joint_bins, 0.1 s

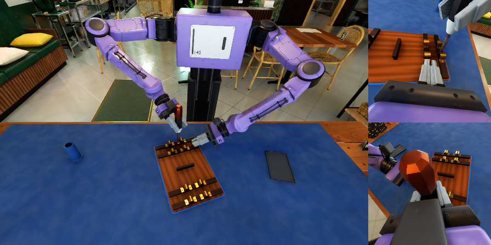R joints 102 63 45 128 -4 19 -103, 465 -109 127, 54 63 -55, 76 -65 0, 35. L joints 74 35 63 98 37 -6 34, 471 -39 39, 23 -85 -47, -97 -26 0, 4. Torso joints 750. Base. Camera 989 -58 634, -74 -5 -68, -9 100 2

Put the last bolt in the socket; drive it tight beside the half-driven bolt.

129 129 127 129 128 127 128 71 128 128 128 128 128 128 128 20 128 128 128 128
